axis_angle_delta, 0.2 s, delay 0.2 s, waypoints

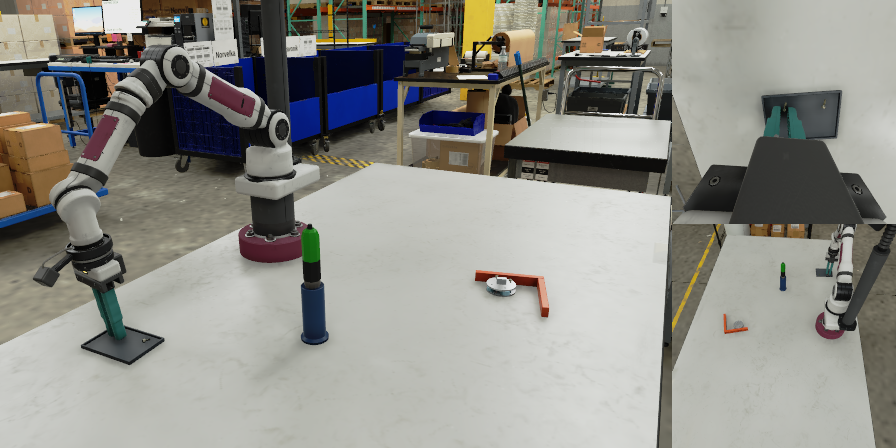R -6 -450 16, 1 10 -99, 100 -10 0, 10. Camera 748 -943 504, -49 80 -35, 86 51 -3

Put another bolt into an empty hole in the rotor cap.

position: 0.0 0.0 -0.1; rotation: -0.17 -0.91 -0.39 0.1; gripper: 0.0
